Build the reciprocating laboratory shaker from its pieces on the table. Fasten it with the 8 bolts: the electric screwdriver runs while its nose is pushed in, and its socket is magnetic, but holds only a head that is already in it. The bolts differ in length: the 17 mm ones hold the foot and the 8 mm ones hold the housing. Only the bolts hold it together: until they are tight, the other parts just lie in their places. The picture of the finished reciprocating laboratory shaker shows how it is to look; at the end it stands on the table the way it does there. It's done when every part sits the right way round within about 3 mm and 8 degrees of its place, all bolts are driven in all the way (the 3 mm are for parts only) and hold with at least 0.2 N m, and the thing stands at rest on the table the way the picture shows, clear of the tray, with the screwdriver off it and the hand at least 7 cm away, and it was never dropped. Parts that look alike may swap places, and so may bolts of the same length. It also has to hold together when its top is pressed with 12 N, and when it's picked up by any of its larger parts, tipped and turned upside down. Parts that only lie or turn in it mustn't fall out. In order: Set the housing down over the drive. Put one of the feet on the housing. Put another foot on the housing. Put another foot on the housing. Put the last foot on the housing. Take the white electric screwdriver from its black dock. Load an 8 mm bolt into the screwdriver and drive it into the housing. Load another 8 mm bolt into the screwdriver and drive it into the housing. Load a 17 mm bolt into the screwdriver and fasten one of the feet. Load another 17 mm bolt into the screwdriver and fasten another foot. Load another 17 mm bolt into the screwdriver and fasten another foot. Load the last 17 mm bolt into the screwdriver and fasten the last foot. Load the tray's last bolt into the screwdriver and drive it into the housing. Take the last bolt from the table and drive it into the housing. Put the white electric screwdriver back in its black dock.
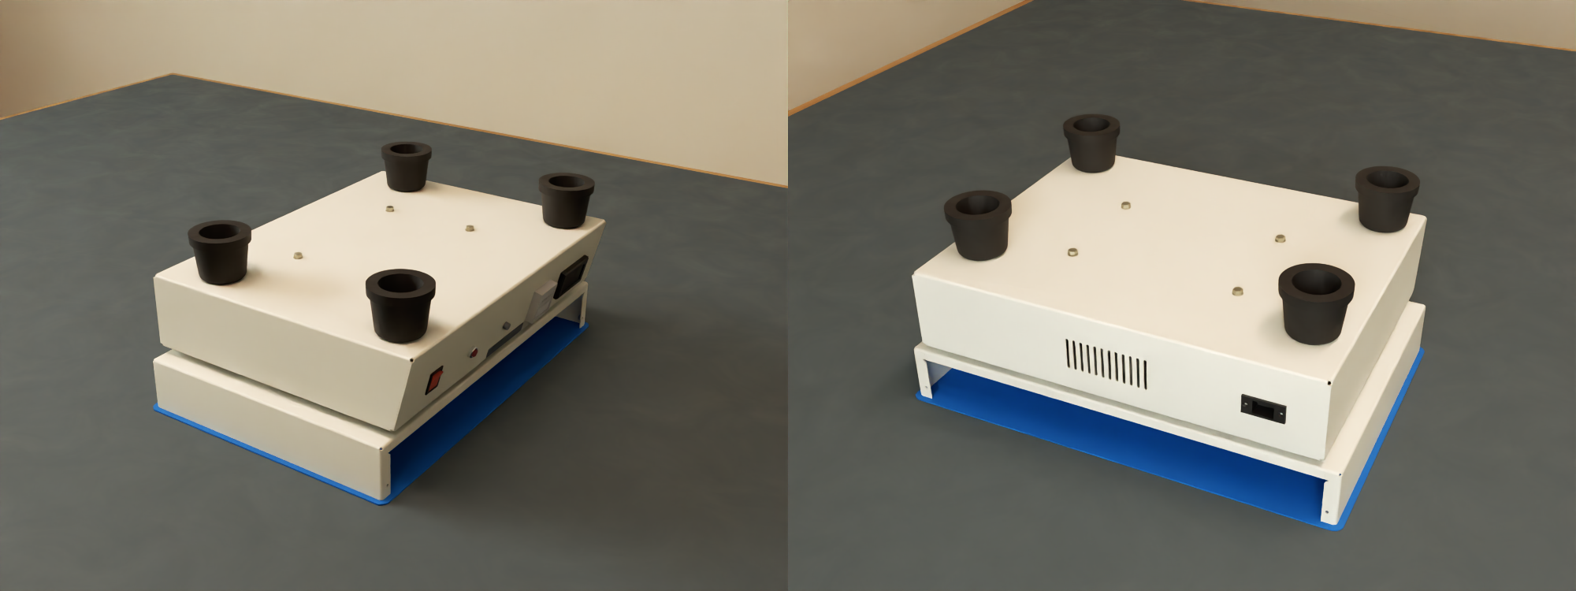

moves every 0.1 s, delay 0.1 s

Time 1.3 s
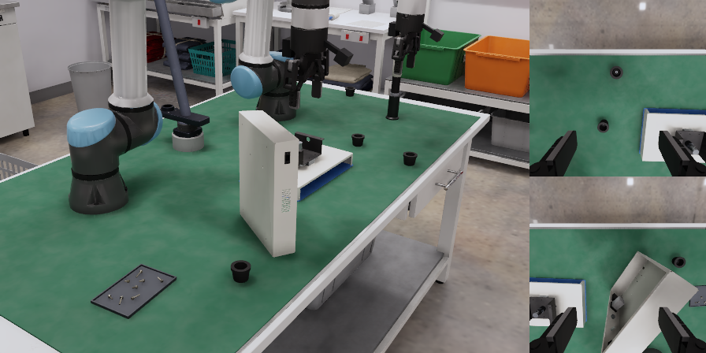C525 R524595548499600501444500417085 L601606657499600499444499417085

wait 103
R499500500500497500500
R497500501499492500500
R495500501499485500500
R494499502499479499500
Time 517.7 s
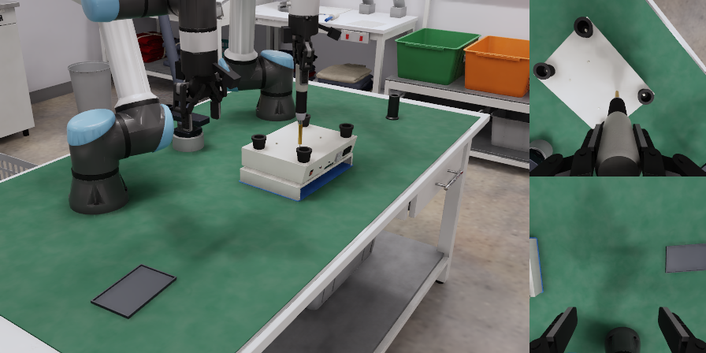C525 R469606544500600500445500417085 L526601617501600499519499402034

hold
hold
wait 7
L500499501
L500501501
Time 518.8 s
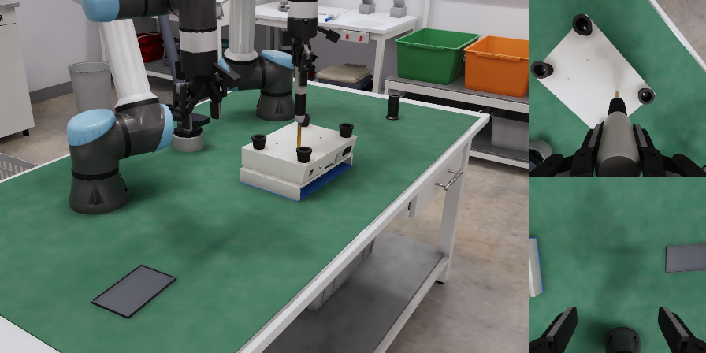C525 R469606544500600500445500417085 L525602616501600499519499402034

L500503501
L500503500
L500501500
hold
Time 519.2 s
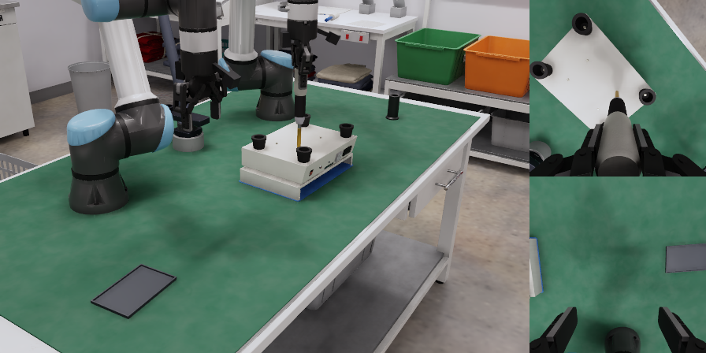C525 R469606544500600500445500417085 L525604617501600499519499402034

hold
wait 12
L500501500
L500504499
L500506499
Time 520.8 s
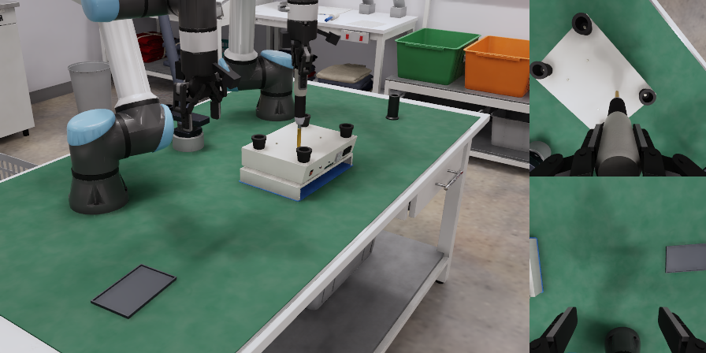C525 R469606544500600500445500417085 L525604617501600499519499402034

L500507500
L500506500
hold
L500505500
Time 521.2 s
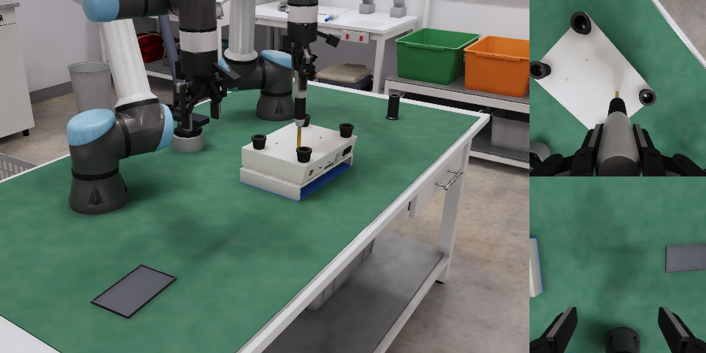C525 R469606544500600500445500417085 L525605617501600499519499402034

L500506501
hold
hold
L500506500
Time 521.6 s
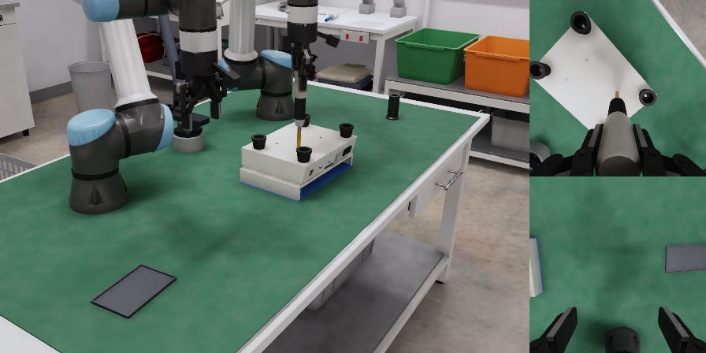C525 R469606544500600500445500417085 L525605617501600499519499402034

hold
L500507501
L500507501501500500500
hold
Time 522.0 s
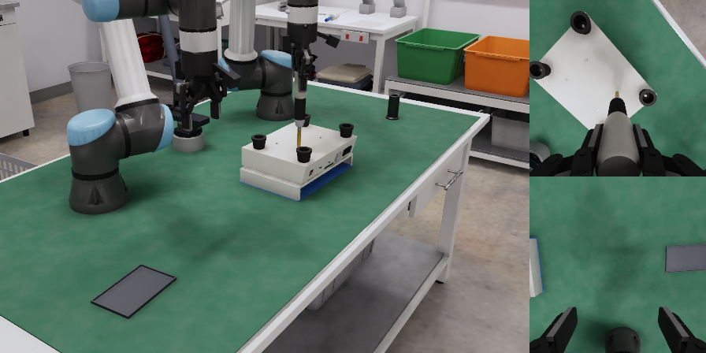C525 R469606544500600500445500417085 L525605617501600499519499402034

hold
hold
hold
hold
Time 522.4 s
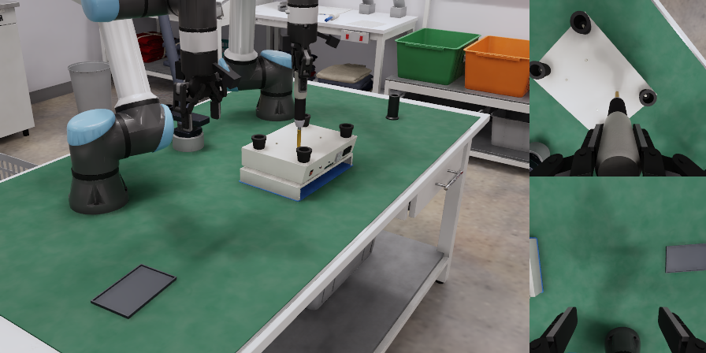C525 R469606544500600500445500417085 L525606616501600499520499402034

hold
hold
L500507501
hold
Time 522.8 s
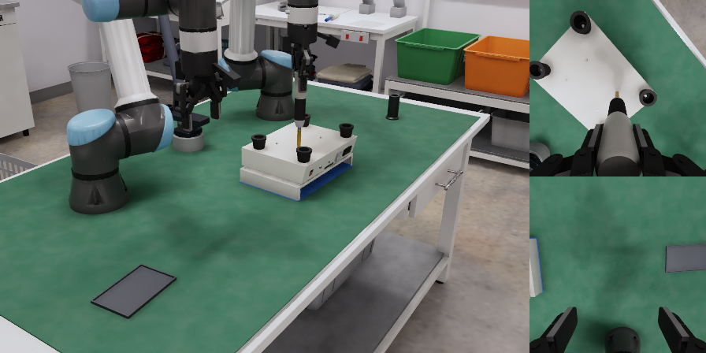C525 R469606544500600500445500417085 L525606616501600499520499402034

hold
hold
hold
hold
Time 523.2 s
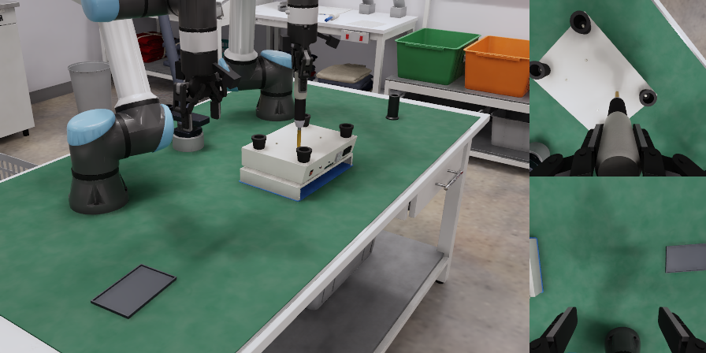C525 R469606544500600500445500417085 L525606616501600499520499402034

L500507501
hold
hold
hold
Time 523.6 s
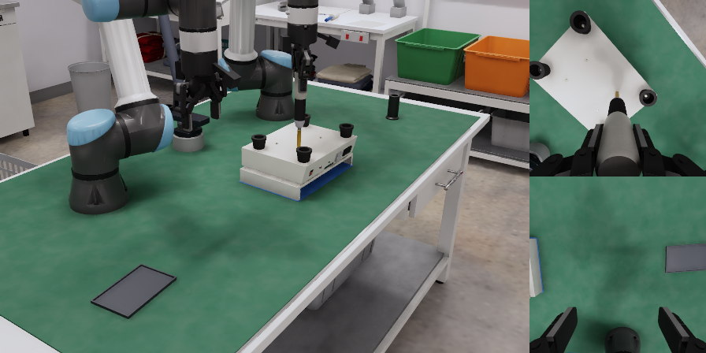C525 R469606544500600500445500417085 L525606616501600499520499402034

hold
hold
hold
hold
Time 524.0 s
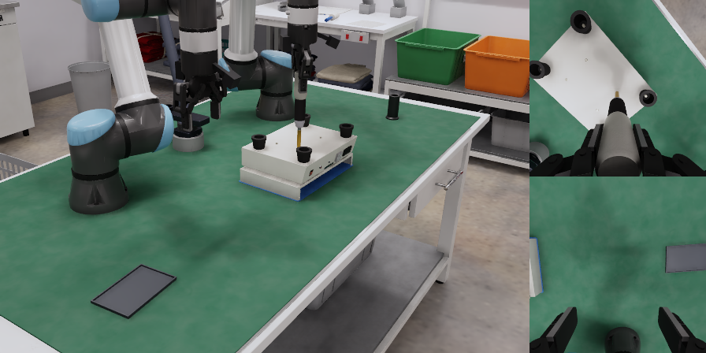C525 R469606544500600500445500417085 L525606616500600499520499402034

L500507501
L500507501500500501500
hold
hold
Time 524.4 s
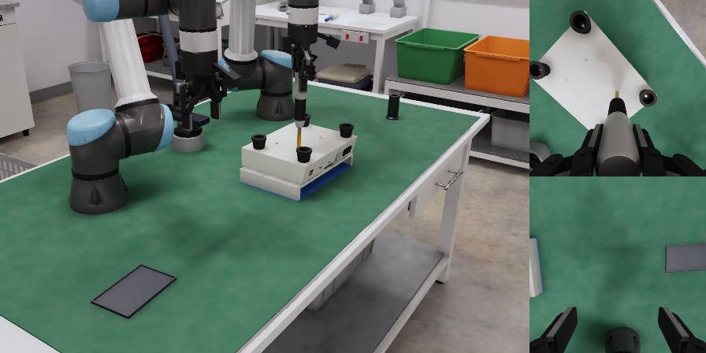C525 R469606544500600500445500417085 L526606617500600499520499402034

L499507501501500500500
hold
hold
hold
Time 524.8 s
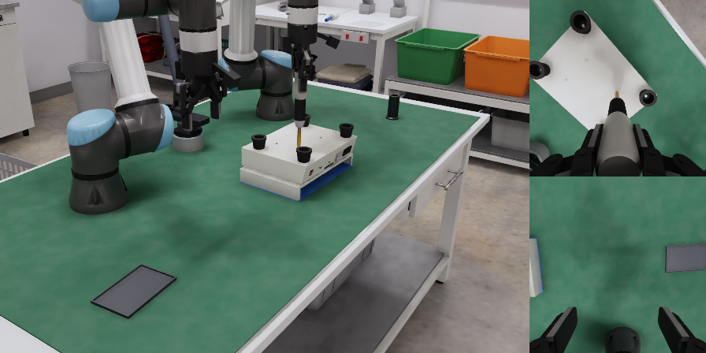C525 R469606544500600500445500417085 L525606617500600499520499402034

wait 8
L500506501
L500504501
L499500501
L499493501
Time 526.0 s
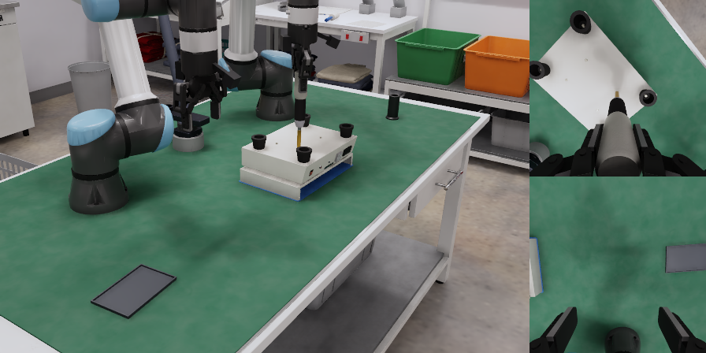C525 R469606544500600500445500417085 L526606617500600499520499402034

L500486502
L502477504
L505473507
L511479515
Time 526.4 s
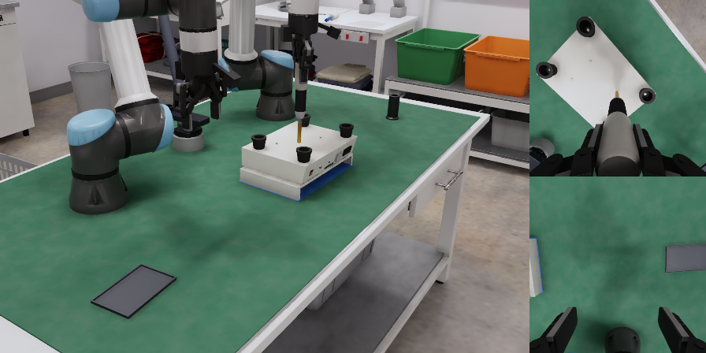C525 R469606544500600500445500417085 L526599618500600500520500402034

L517486525
L523494534
L526498538
L528501540
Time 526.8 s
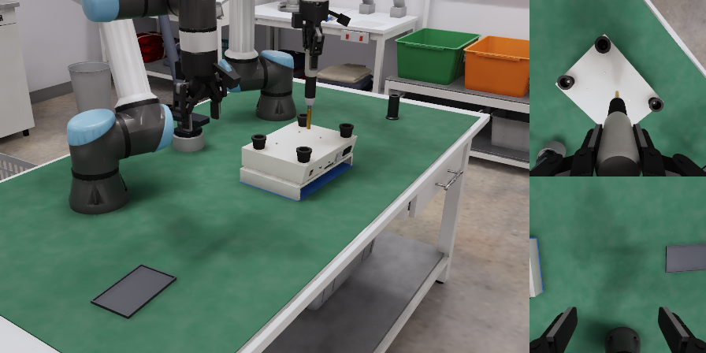C525 R469606544500600500445500417085 L534594630500600499520499402034

L529502541
L530502541
L531502542
L531501544
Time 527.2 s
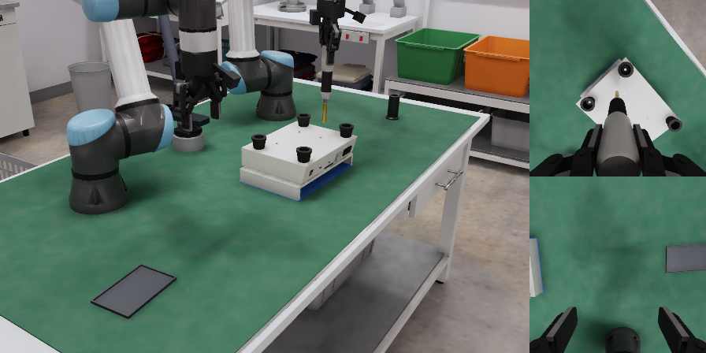C525 R469606544500600500445500417085 L547595648499600499520499402034

L530500545
L530501545
L531502545
L530502544
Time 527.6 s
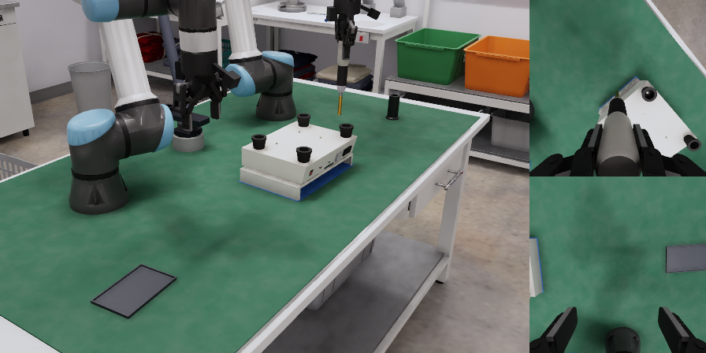C525 R469606544500600500445500417085 L560597668499600498520499402034

L530502543
L530501543
L530501542
L530501542
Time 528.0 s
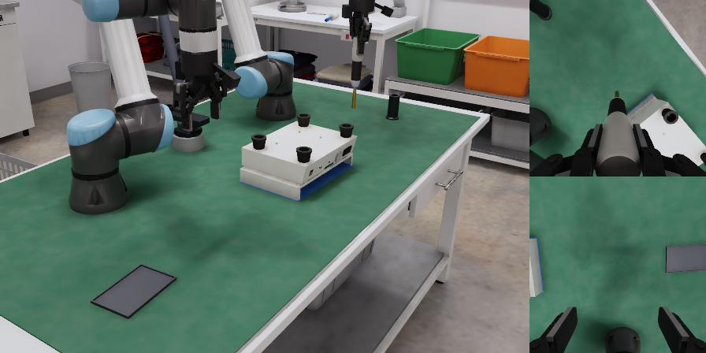C525 R469606544500600500445500417085 L573598687500600498520498402034

L530502543
L530501544
L530502543
L531502542
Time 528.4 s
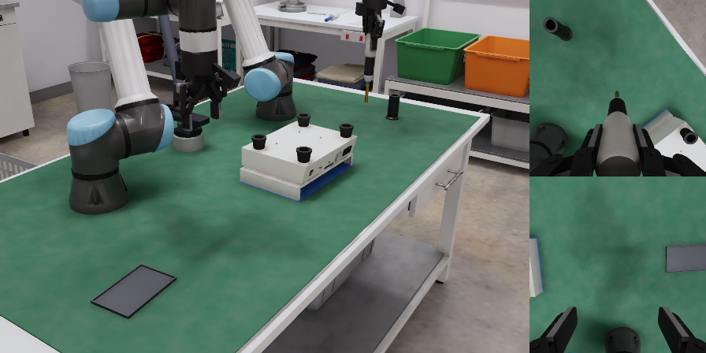C525 R469606544500600500445500417085 L586599706500600498520498402034

L531501543502500500500
L530501543
L530501543
L531501543
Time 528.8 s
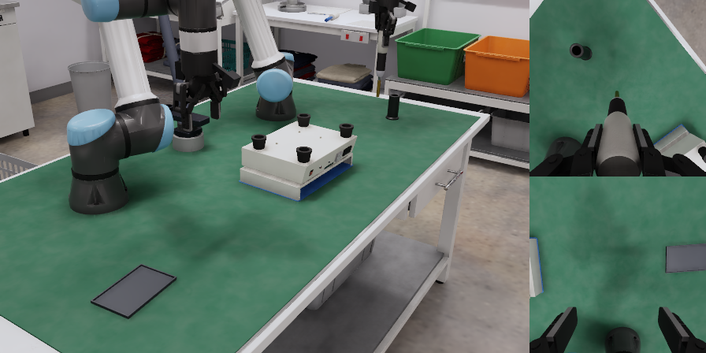C525 R469606544500600500445500417085 L599600725500600499520499402034

L531502543
L531503544
L530502542
L526501537
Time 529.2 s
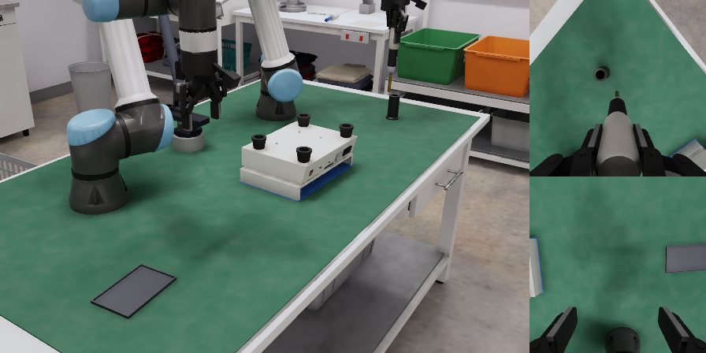C525 R469606544500600500445500417085 L612601744500600499520499402034

L521501530
L516501521
L509501511
L504499504
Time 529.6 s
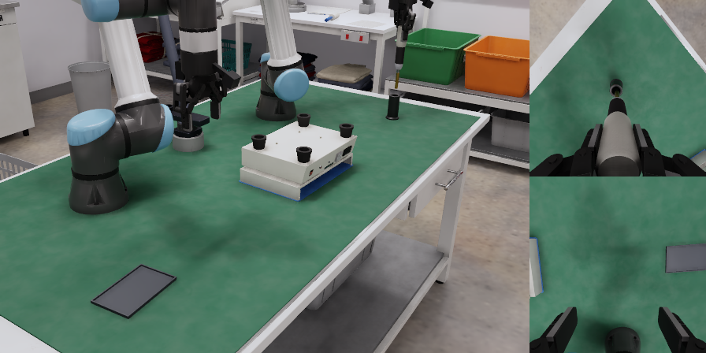C525 R469606544500600500445500417085 L620602755500600499520499402034

hold
hold
L500499500
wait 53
L500500500
L499502500
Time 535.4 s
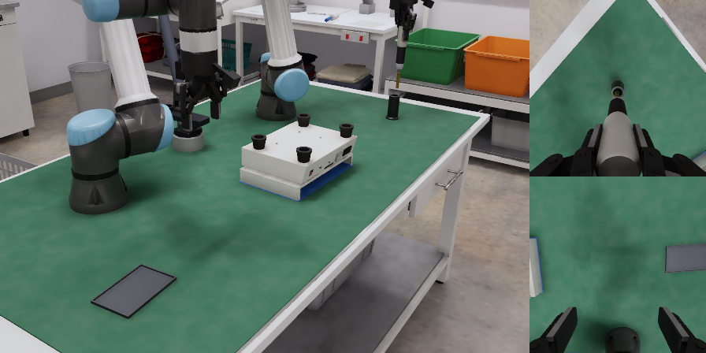C525 R469606544500600500445500417085 L620602756500600500520499402034

L498504499
L497508499499500500500
L496513499
L496519500
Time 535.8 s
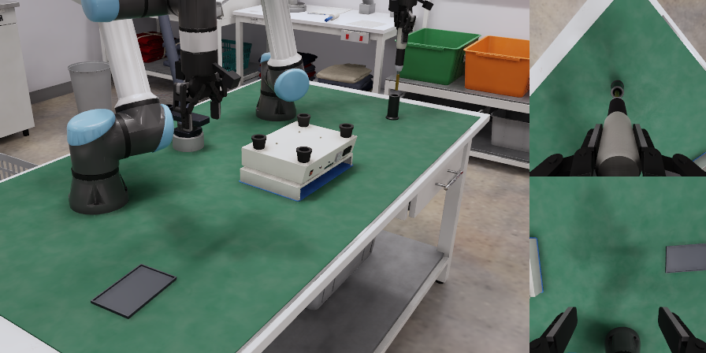C525 R469606544500600500445500417085 L620605755500600499520499402034

L497522500
L498524501
L499525501
L499525500
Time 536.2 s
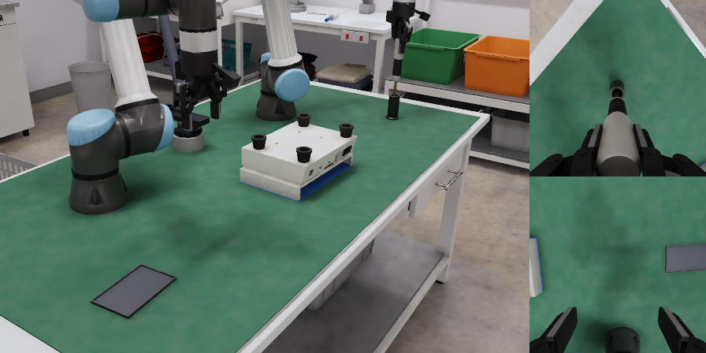C525 R469606544500600500445500417085 L618614755500600499520499402034

L499522499
L500518499
L501514500
L500510500
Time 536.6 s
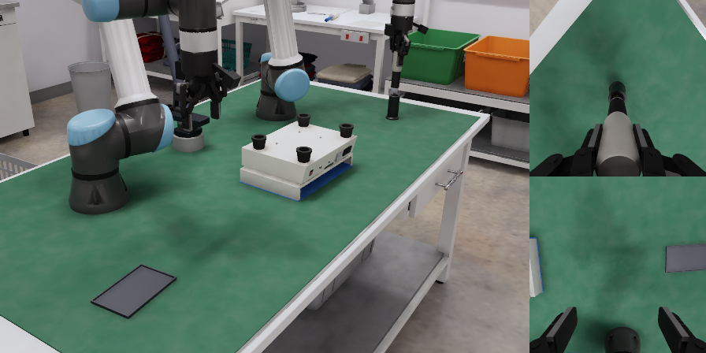C525 R469606544500600500445500417085 L618625755500600499520499402034

L499506500
L499503500
L499502500
hold
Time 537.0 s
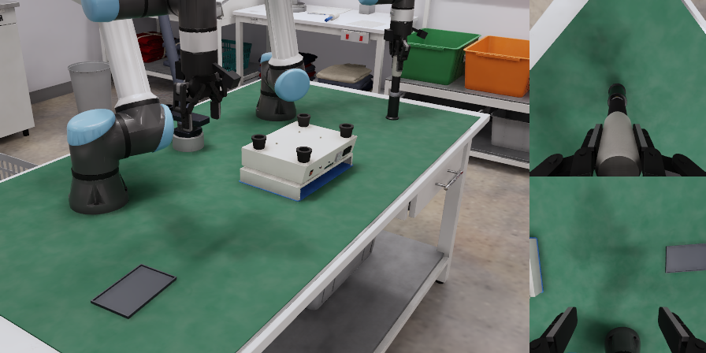C525 R469606544500600500445500417085 L618628755501600499520498402034

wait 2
L499500500500500501500
hold
L500500500500500501531
L500501500
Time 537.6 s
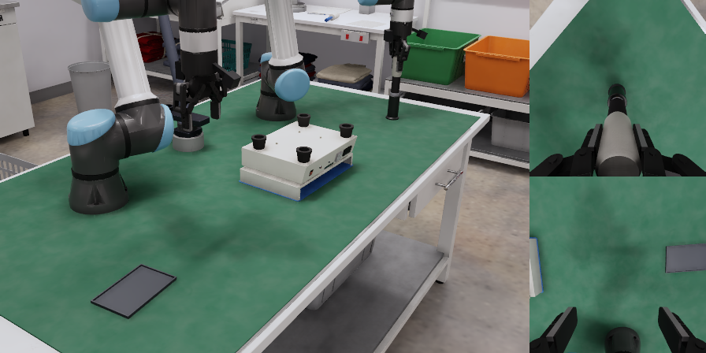C525 R469606544500600500445500417085 L618629755501600499520498402034

hold
hold
hold
hold
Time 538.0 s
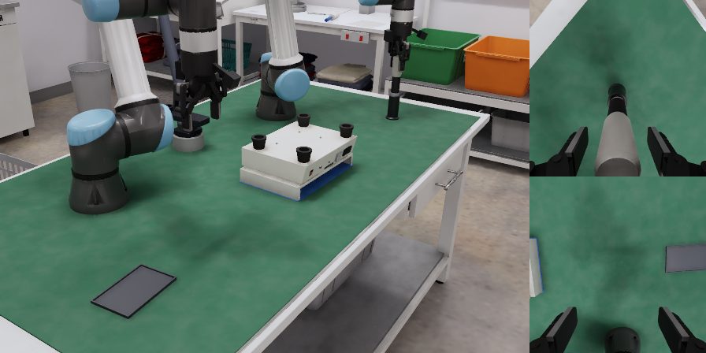C525 R469606544500600500445500417085 L618629755501600499520498402065

hold
L499498500
L499496500
L500489500
L500480500
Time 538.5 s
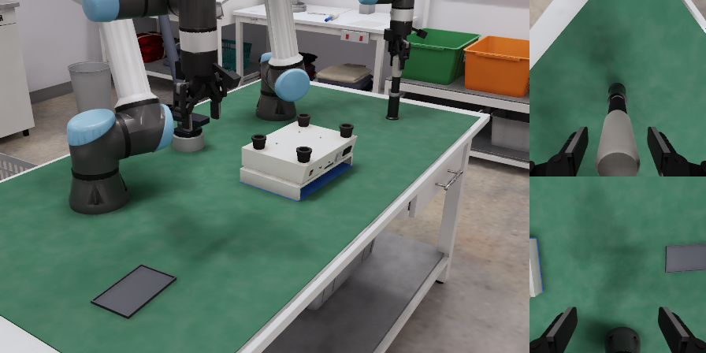C525 R469606544500600500445500417085 L618628755501600499520498402065

L499469500
L499461499
L500459499
L500463500
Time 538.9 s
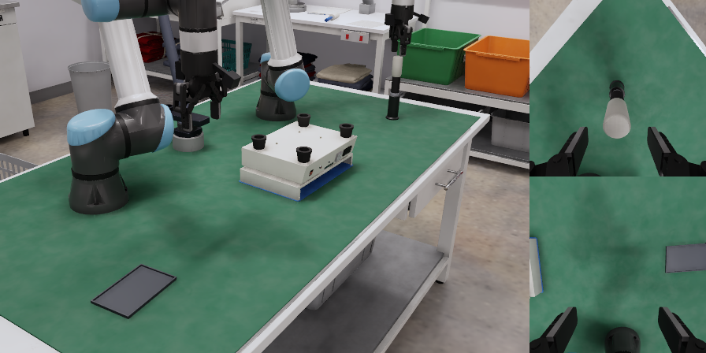C525 R469606544500600500445500417085 L618613755501600499520498402065

L500471500
L501481500
L501491500
hold
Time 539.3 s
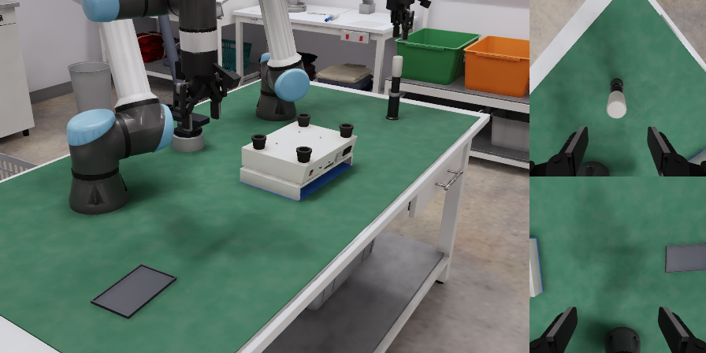C525 R469606544500600500445500417085 L618602755501600499520499402065

hold
hold
hold
hold
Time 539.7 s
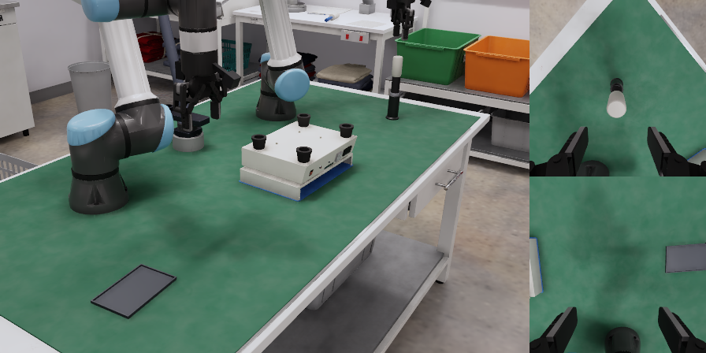C525 R469606544500600500445500417085 L618602755501600499520498402065

hold
hold
hold
hold
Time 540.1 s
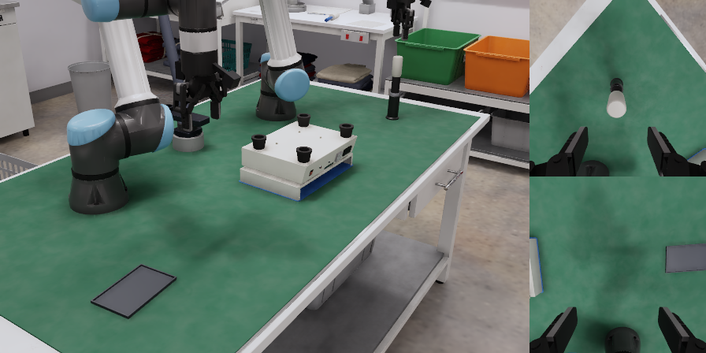C525 R469606544500600500445500417085 L618602755501600499520498402065

done
